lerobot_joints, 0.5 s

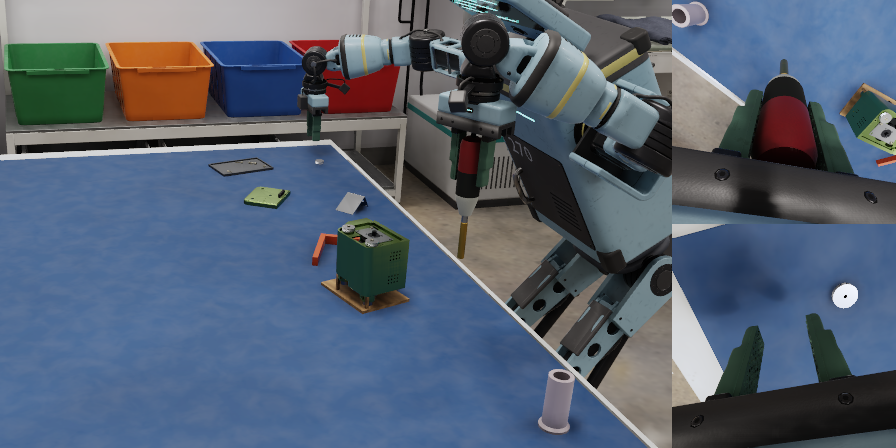R joints 110 88 -92 65 -85 80 -24, 370 -737 65, -2 -1 -100, -1 100 -1, 38. L joints 150 62 -92 83 -78 115 -126, 497 447 354, 0 0 -100, 50 -87 0, 37. Torso joints 365. Base. Camera 1145 1665 807, -31 -87 -37, -95 32 5
{"right_j1.pos": 110.0, "right_j2.pos": 88.5, "right_j3.pos": -91.8, "right_j4.pos": 64.6, "right_j5.pos": -85.5, "right_j6.pos": 79.7, "right_j7.pos": -24.4, "right_grip.pos": 34, "left_j1.pos": 149.7, "left_j2.pos": 61.6, "left_j3.pos": -92.3, "left_j4.pos": 83.1, "left_j5.pos": -78.3, "left_j6.pos": 115.4, "left_j7.pos": -126.3, "left_grip.pos": 34, "t1.pos": 364.9, "forward.pos": 0.0, "left.pos": 0.0, "turn_left.pos": 0.0}

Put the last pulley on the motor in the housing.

{"right_j1.pos": 110.0, "right_j2.pos": 88.5, "right_j3.pos": -91.8, "right_j4.pos": 64.5, "right_j5.pos": -85.4, "right_j6.pos": 79.7, "right_j7.pos": -24.4, "right_grip.pos": 34, "left_j1.pos": 149.8, "left_j2.pos": 61.5, "left_j3.pos": -92.3, "left_j4.pos": 83.0, "left_j5.pos": -78.3, "left_j6.pos": 115.5, "left_j7.pos": -126.2, "left_grip.pos": 0, "t1.pos": 365.0, "forward.pos": 0.0, "left.pos": 51.2, "turn_left.pos": 0.1}
